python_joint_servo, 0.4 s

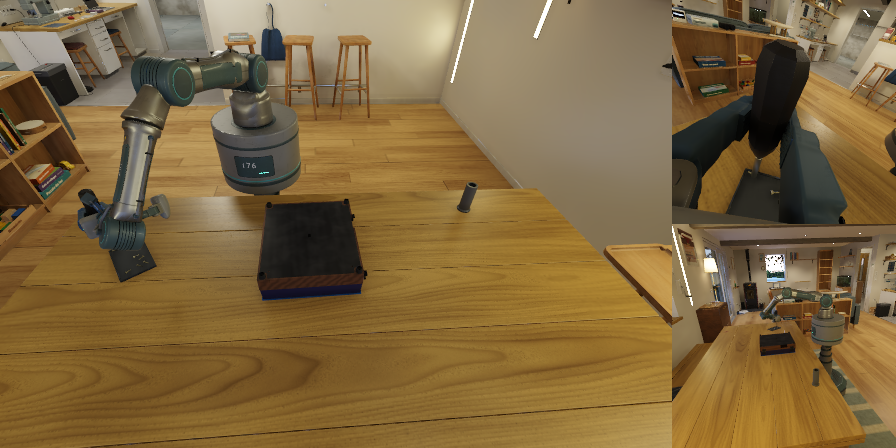R joints 18 72 65 -58 98 -33, 503 -373 907, -72 -64 -26, -65 76 -6, 31. Torso joints 208. Base. Camera 1224 226 1467, -74 7 -67, 7 100 2
arm.servo_j([0.317, 1.258, 1.133, -1.004, 1.711, -0.571])
arm.gripper.move(0.031)
torso.move(0.208)
base.move(0.000, 0.000, 0.000)

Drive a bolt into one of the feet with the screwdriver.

arm.servo_j([0.312, 1.253, 1.141, -1.005, 1.715, -0.564])
arm.gripper.move(0.000)
